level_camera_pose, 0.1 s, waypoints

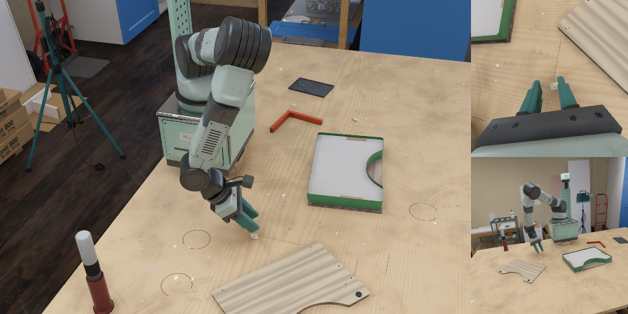R 0 935 1016, 58 81 9, 1 10 -100, 33. Camera 1749, -3 58 81, 100 5 0
R500734504558581509501510400033

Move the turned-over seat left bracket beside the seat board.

R500733504531595507500508400033
